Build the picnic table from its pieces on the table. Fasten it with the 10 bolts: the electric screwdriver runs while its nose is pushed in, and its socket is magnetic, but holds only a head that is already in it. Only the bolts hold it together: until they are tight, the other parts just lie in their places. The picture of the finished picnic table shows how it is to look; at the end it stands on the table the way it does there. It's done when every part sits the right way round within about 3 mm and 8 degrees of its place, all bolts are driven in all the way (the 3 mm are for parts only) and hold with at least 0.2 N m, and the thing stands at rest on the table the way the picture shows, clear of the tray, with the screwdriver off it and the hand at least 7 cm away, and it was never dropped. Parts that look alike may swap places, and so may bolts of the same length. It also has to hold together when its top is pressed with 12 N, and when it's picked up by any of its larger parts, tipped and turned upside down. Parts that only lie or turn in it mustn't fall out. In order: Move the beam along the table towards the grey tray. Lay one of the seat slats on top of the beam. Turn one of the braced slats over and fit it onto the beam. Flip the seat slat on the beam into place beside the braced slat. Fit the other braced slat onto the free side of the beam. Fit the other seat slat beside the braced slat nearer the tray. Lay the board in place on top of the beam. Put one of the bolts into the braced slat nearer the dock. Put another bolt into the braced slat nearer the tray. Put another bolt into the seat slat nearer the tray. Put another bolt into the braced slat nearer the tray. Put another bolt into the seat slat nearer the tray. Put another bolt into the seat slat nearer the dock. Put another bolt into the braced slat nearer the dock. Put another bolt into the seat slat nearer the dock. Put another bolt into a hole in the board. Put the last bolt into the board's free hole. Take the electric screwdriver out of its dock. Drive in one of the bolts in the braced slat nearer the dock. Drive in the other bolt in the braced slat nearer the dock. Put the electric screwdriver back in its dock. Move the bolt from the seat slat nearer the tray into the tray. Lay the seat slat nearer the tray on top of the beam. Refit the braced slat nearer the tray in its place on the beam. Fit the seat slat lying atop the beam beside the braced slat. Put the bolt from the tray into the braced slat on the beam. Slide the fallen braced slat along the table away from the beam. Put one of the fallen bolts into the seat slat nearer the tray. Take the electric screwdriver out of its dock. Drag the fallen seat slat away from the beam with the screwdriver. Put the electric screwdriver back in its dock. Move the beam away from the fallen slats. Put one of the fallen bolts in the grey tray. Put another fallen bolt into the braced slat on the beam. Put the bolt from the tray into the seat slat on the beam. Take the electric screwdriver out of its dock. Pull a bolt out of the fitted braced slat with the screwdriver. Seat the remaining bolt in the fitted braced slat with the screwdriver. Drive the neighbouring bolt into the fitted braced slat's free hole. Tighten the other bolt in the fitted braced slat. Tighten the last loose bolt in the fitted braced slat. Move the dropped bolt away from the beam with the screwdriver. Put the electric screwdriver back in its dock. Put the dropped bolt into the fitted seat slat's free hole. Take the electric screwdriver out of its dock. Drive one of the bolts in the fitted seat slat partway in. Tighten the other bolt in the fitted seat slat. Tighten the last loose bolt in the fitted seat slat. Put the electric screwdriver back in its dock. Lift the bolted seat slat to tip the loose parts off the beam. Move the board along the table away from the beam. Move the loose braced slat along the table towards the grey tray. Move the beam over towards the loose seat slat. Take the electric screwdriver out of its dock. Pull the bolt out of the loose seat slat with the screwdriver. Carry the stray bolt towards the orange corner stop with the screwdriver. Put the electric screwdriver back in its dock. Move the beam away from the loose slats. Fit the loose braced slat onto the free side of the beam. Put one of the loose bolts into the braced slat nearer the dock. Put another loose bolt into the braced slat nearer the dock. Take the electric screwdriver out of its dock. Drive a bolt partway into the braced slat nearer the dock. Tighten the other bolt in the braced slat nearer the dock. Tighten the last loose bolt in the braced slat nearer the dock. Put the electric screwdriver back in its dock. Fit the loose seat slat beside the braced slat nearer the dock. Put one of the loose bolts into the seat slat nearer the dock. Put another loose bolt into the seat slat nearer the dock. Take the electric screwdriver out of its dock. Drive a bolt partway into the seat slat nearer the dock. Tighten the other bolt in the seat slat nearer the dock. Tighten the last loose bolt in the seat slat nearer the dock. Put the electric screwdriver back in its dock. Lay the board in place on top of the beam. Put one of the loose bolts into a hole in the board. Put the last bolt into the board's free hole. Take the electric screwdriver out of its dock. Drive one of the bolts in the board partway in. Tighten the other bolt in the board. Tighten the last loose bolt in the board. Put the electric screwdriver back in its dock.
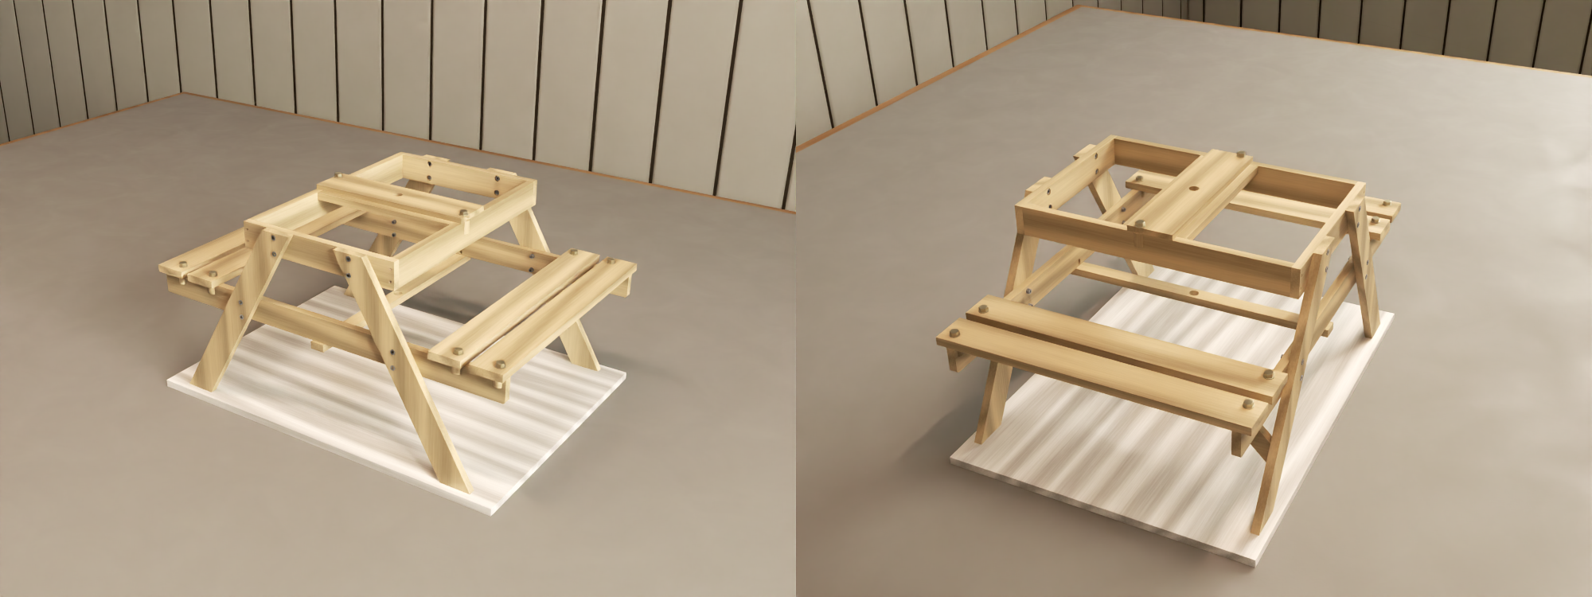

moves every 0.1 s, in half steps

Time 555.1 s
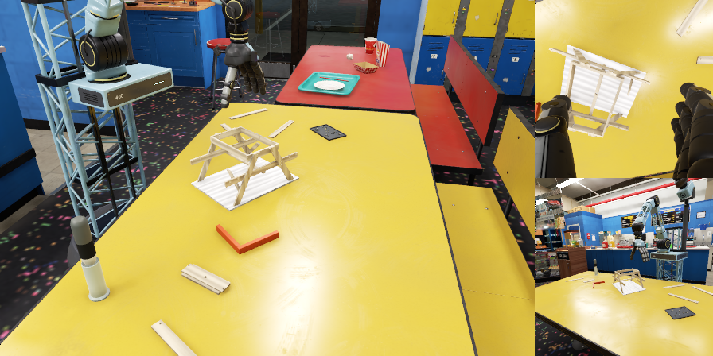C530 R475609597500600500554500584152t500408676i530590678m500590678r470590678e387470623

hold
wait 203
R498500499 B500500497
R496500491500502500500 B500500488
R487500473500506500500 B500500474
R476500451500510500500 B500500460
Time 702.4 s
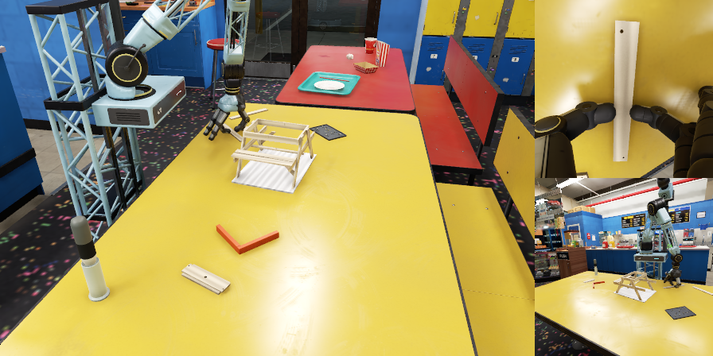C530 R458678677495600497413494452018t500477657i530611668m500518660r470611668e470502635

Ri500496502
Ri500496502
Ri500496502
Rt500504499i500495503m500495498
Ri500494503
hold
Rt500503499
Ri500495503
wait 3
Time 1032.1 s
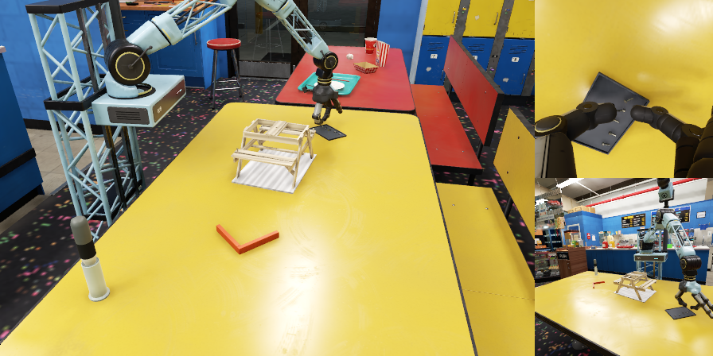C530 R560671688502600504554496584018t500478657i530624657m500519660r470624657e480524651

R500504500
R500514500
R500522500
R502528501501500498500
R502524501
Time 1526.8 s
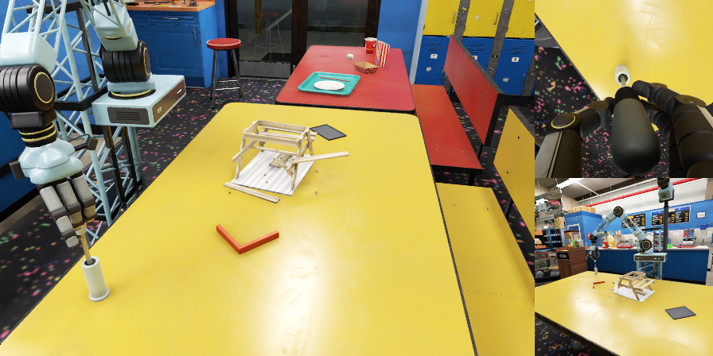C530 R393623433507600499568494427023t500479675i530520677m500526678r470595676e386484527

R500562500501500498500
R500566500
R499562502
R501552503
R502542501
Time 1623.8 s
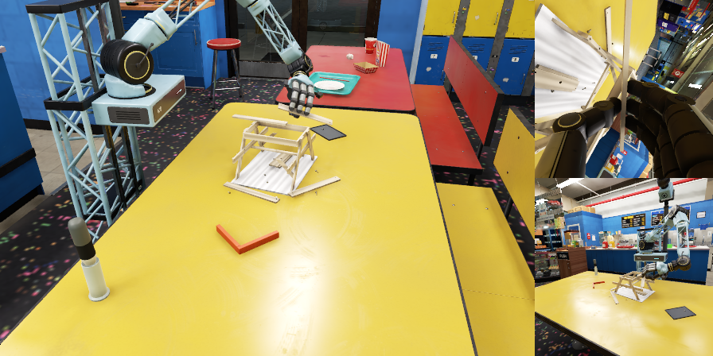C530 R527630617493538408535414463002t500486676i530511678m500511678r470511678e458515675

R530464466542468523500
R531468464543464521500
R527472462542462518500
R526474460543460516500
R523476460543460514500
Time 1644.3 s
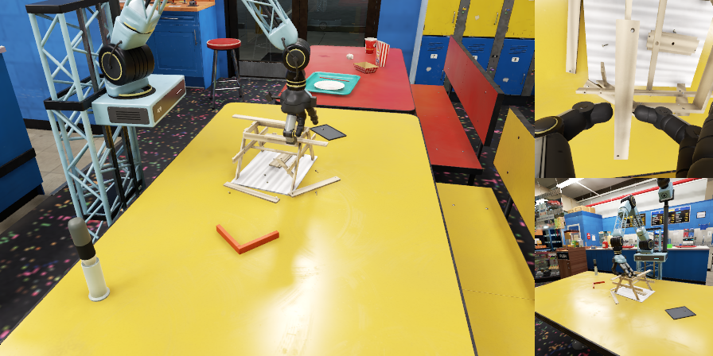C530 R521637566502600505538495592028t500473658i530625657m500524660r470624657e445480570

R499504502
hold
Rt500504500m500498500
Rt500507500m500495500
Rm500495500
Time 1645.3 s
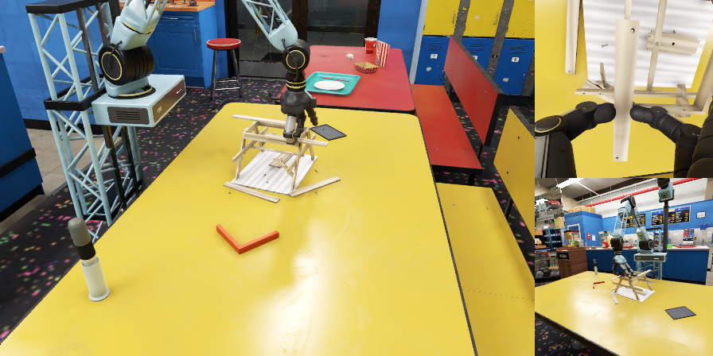C530 R521638566502600505538495592018t500477658i530622660m500518659r470622659e445480570

Rt500504499i500492507m500496499r500492506
Ri500492506r500492506
Ri500494505r500492506
Ri500495504r500492505
Ri500495504r500492505
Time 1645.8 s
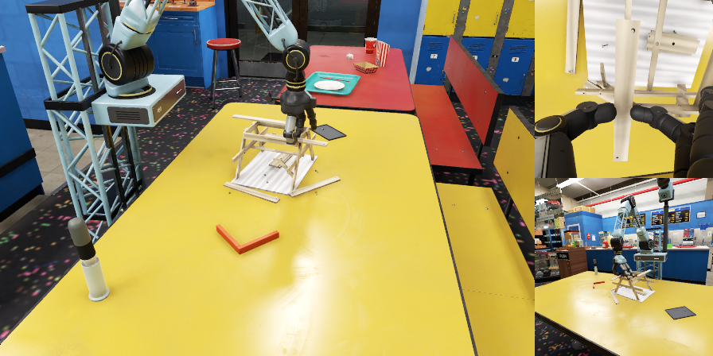C530 R521637566502600505538495592017t500478658i530612667m500519660r470609669e445480570

Ri500498502r500493504
Rr500492504
hold
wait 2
Rt500503498
hold
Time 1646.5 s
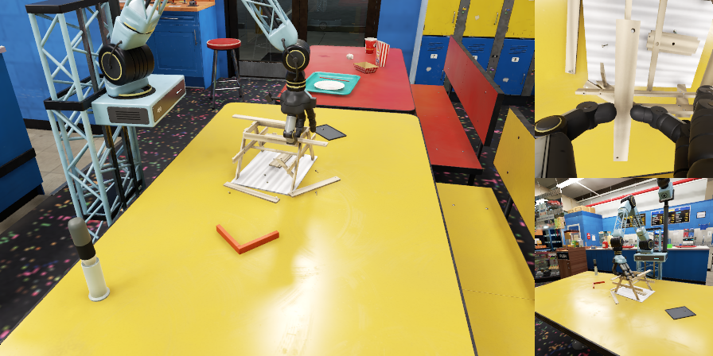C530 R521637566502600505538495592018t500478658i530609670m500519660r470600673e445480570

hold
hold
R500498500
R500492500
R500484500500502500500t500504498
R501474498500506500500m500495498
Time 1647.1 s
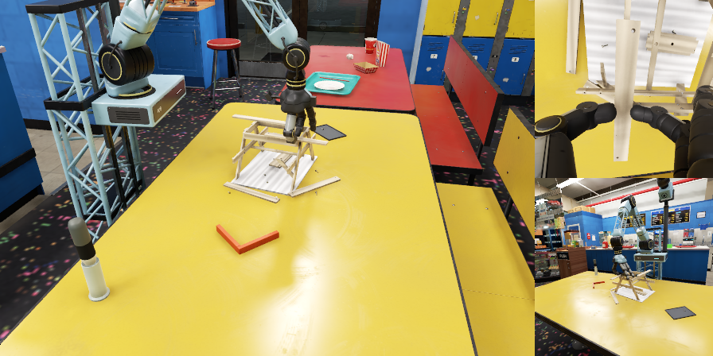C530 R521636566502600505538495592018t500478658i530609670m500519660r470600673e444480570

R501470498500518500500
R500472500500532500500
R499478502500544500500
R499482497499554502500
R499484497500560500500
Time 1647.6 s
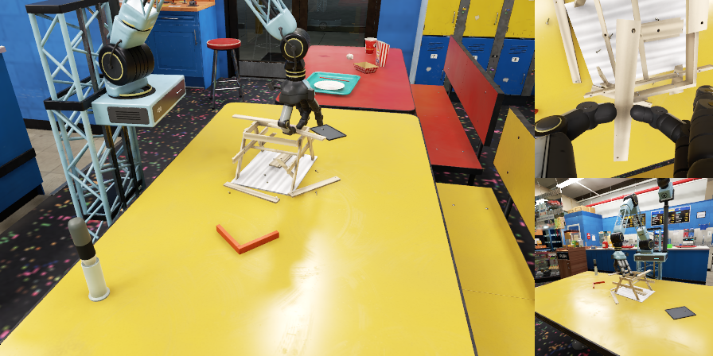C530 R521629566503600504566495575017t500478658i530609670m500519660r470600673e441476576

R500486500500562500500
R500486500500562500500
R502488501500560500500
R501490503500560500500
R499490502500562500500
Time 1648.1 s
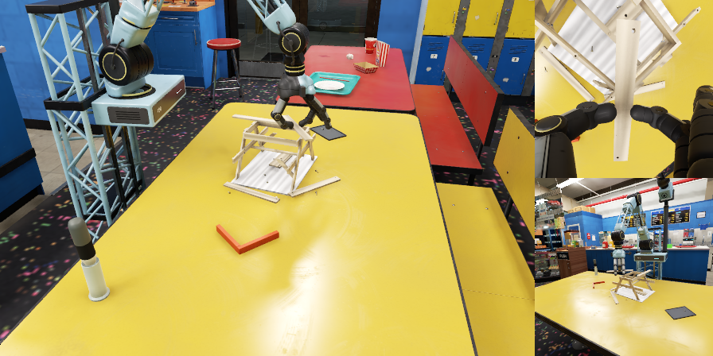C530 R521626566505600502597495525017t500478658i530609670m500519660r470600673e440474584

R500492500500562500500
R500492500497560501500
R502494501497560501500
R502496501500562500500
R500498500500562500500
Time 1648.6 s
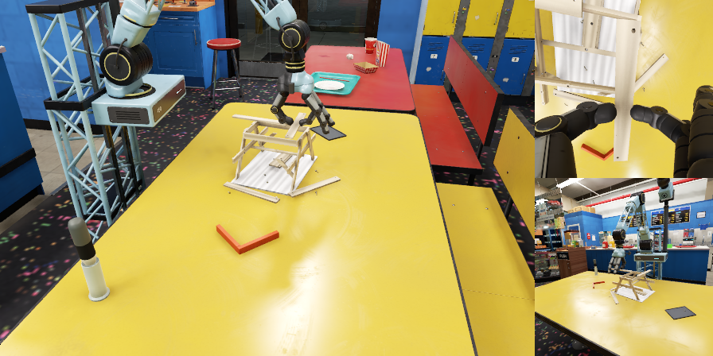C530 R521624566505600498594495467017t500478658i530609670m500519660r470600673e441473592

R500498500498562499500
R502500501498562499500t500503499
R500502500500562500500
R501504498500560500500
R500504500500560500500
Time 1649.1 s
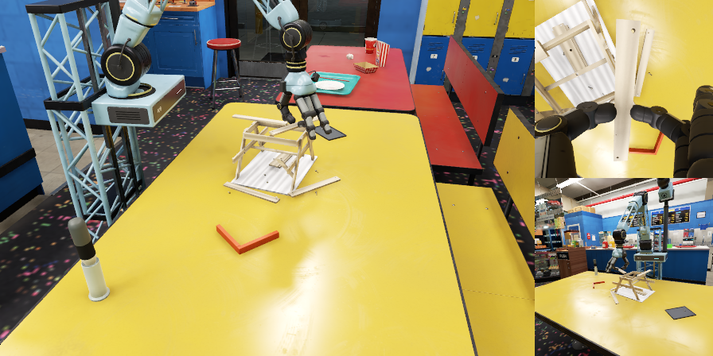C530 R522624566503600495560495420017t500478658i530609670m500519660r470600673e443474600

R500506500500562500500
R501508498498562499500
R500508500498562499500
R499508502500562500500
R500510500500560500500
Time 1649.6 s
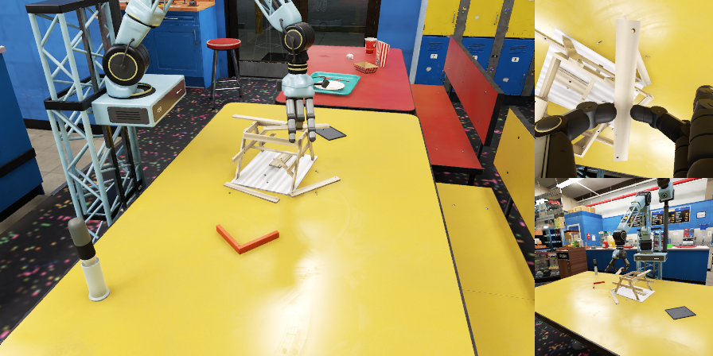C530 R522626566500600494505494400017t500478658i530609670m500519660r470600673e448476607

R501512498500558500500
R501516498498550499500
R500524500497538501500
R500528500500524500500
R501528498500512500500
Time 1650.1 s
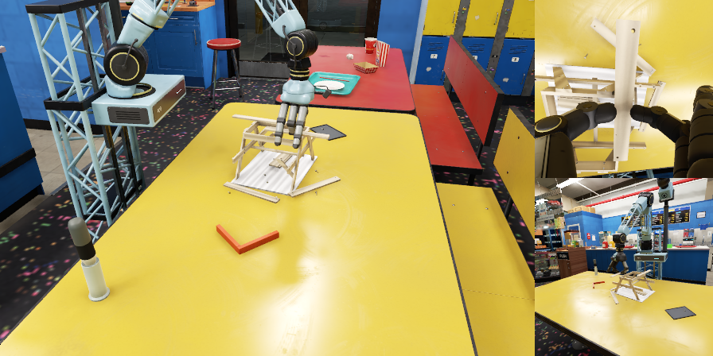C530 R522632566497600494464494407017t500478658i530609670m500519660r470600673e453481612

R499522497500506500500
R500516500
R500508500
R500502500
hold
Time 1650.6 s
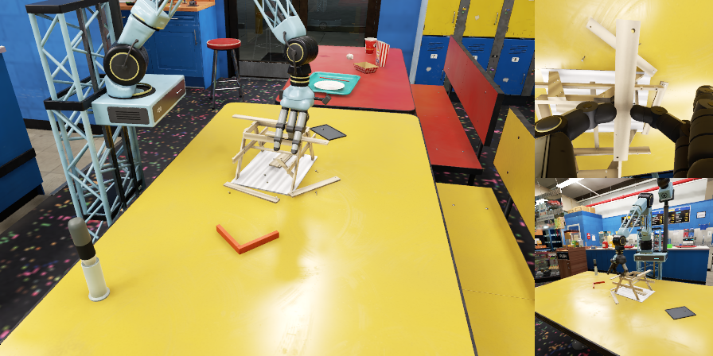C530 R522635566497600494461494408017t500478658i530609670m500519660r470600673e456483612

hold
R500500500
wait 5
R500502500
R499506502
R499508502
R499508502
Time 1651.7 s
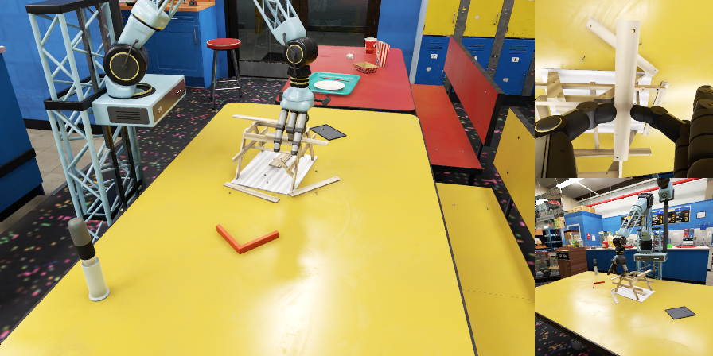C530 R522637566497600494461494408017t500478658i530609670m500519660r470600673e457483612

R499506502
hold
hold
hold
hold
hold
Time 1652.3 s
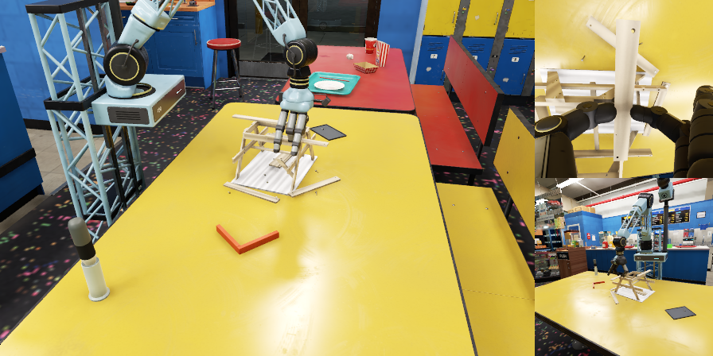C530 R522637566497600494461494408017t500478658i530609670m500519660r470600673e457483612

hold
hold
hold
hold
hold
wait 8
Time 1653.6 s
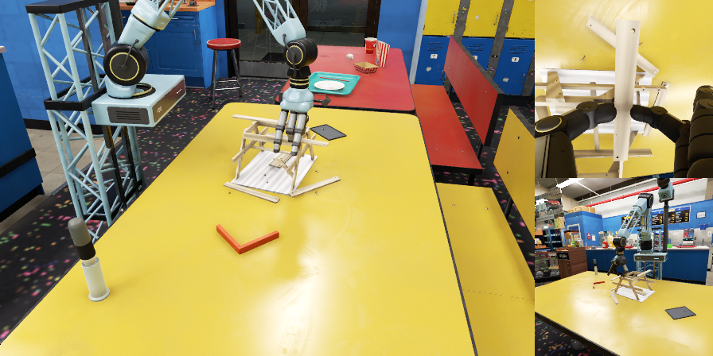C530 R522637566497600494461494408017t500478658i530609670m500519660r470600673e457483612

hold
hold
hold
hold
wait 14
Rt500501499i500501499m500498499
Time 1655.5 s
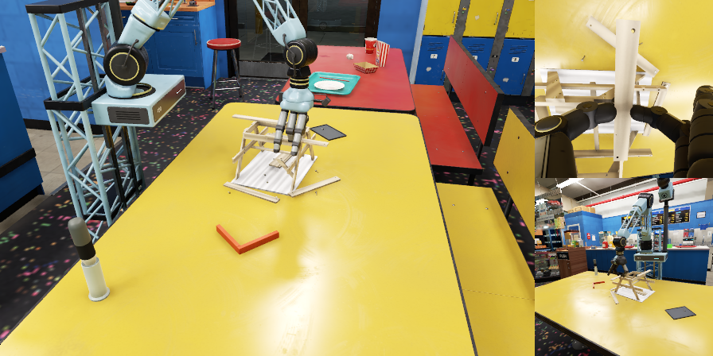C530 R522637566497600494461494408017t500478658i530609670m500519660r470600673e457483612

Rt500499500i500501500m500501500
hold
Rt500499500i500501499
Rt500498500m500502500
Rt500497500m500503500
Rt500495500i500502499m500506500r500504498
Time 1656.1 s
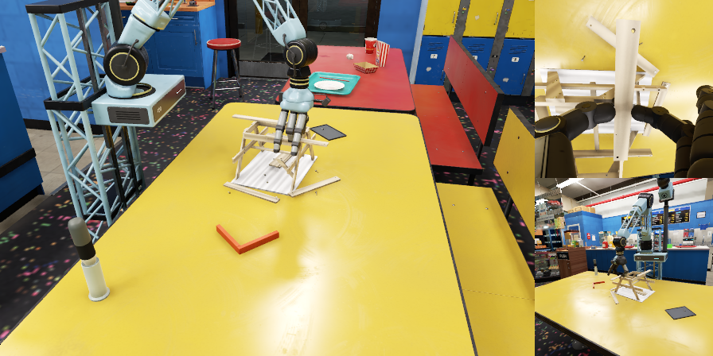C530 R522637566497600494461494408021t500476658i530608670m500521660r470600673e457483612

Rt500496500i500509493r500513493
Rt500498500i500512491m500503500r500515491
Ri500506495r500515490
Ri500505496r500512491
Ri500506495r500509493
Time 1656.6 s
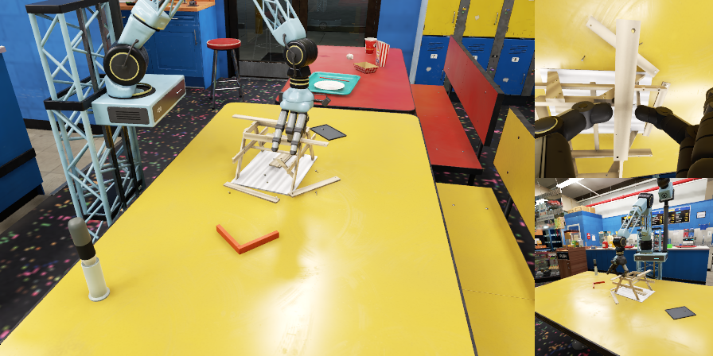C530 R522637566497600494461494408029t500473658i530618663m500525660r470618662e457483612

R500494500i500507494r500506495
R500484500
R500472500
R500462500
R500464500
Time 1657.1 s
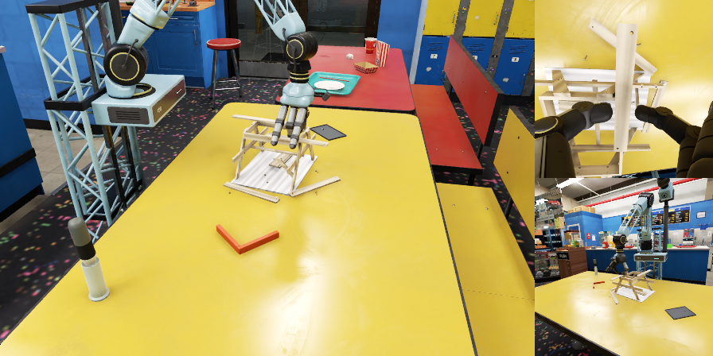C530 R522632566497600494461494408029t500473658i530624657m500525660r470624657e454481612

R497472501
R497484501
R500494500
hold
hold
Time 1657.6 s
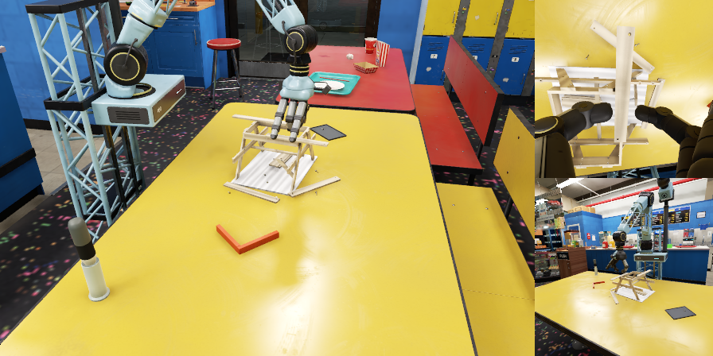C530 R522628566497600494461494408029t500473658i530625657m500525660r470624657e451479613

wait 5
Rt500499501m500501501
Rt500490510i500494505m500511509r500494505
Rt500468520i500482513m500533519r500483513
Rt500449519i500472518m500549518r500474518
Rt500446508i500473515m500552507r500474515
